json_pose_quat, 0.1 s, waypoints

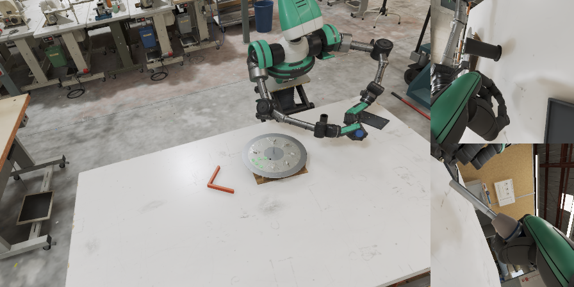R 704 75 71, 62 52 -58, -17 82 55, 0, tips 35 64 103, 20 37 69, 5 36 69, -10 32 65, -21 30 62. L 540 129 14, 46 -14 -88, 25 97 -2, 0, tips 17 -39 106, 19 -52 108, 6 -45 63, -10 -43 56, -22 -42 51. Base. Camera 1561 -770 1064, -75 12 -66, 26 96 -13
{"right": {"position": [0.704, 0.075, 0.071], "rotation": [0.344, 0.018, 0.890, 0.300], "gripper": 0.000, "thumb": [0.035, 0.064, 0.103], "index": [0.020, 0.037, 0.069], "middle": [0.005, 0.036, 0.069], "ring": [-0.010, 0.032, 0.065], "little": [-0.021, 0.030, 0.062]}, "left": {"position": [0.540, 0.129, 0.014], "rotation": [0.246, 0.121, 0.961, -0.044], "gripper": 0.000, "thumb": [0.017, -0.039, 0.106], "index": [0.019, -0.052, 0.108], "middle": [0.006, -0.045, 0.063], "ring": [-0.010, -0.043, 0.056], "little": [-0.022, -0.042, 0.051]}, "base": [0.000, 0.000, 0.000]}

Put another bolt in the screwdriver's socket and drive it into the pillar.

{"right": {"position": [0.692, 0.089, 0.061], "rotation": [0.347, 0.018, 0.890, 0.295], "thumb": [0.034, 0.066, 0.102], "index": [0.021, 0.044, 0.057], "middle": [0.005, 0.044, 0.058], "ring": [-0.011, 0.041, 0.052], "little": [-0.021, 0.039, 0.048]}, "left": {"position": [0.541, 0.117, 0.010], "rotation": [0.262, 0.201, 0.942, -0.059], "thumb": [0.018, -0.044, 0.103], "index": [0.020, -0.047, 0.104], "middle": [0.006, -0.044, 0.063], "ring": [-0.010, -0.043, 0.055], "little": [-0.021, -0.041, 0.052]}, "base": [-0.001, 0.000, 0.000]}
